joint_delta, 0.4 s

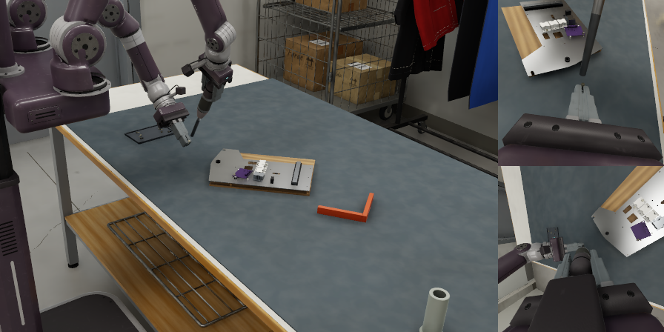R joints 6 25 32 99 67 34 -74, 465 -118 256, 20 49 -85, 18 -87 -46, 36. L joints -5 51 77 30 81 48 30, 441 -8 64, 8 -74 -67, -99 -12 1, 2. Torso joints 814. Base. Camera -435 -1485 845, 54 71 -45, 80 -60 2

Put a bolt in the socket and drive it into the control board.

R496499520497528494472491 L500500500500500500500498 B500500500
